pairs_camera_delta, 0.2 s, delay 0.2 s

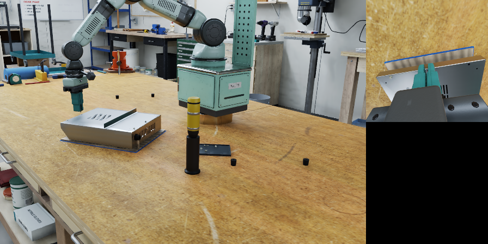R -413 -56 1426, 2 96 27, 35 -26 90, 6. Camera 1217, 1 -96 -29

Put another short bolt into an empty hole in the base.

position x=+2 y=+2 z=+0 rotation rx=+0.0 ry=-0.1 rz=+0.1 grip=-6
